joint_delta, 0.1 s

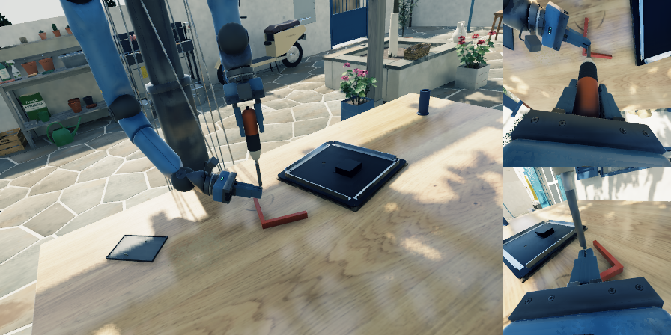R joints -16 -2 63 109 -35 58, 493 32 836, 62 75 -24, 77 -63 1, 2. L joints -23 12 113 -1 -108 0, 506 41 1034, 29 -10 -95, 37 93 2, 39. Torso joints 776. Base. Camera 1183 -272 1342, -80 35 -49, 47 87 -16

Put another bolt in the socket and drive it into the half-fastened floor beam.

R499501500500501501502 L500500495500505501491 B500500500
